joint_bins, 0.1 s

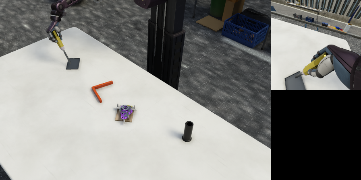R joints 44 49 -50 74 82 -46 13, 573 -234 180, -9 46 -88, 99 8 -6, 21, tips 13 14 104, 20 47 105, 5 49 105, -8 37 47, -18 35 43. Torso joints 773. Base. Camera 1107 1311 1164, -44 -60 -66, -81 59 1

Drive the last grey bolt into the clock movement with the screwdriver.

130 126 128 127 129 127 120 19 128 128 128 128 128 128 128 128 128 128 128 128 128 128 128 128 128 128 128
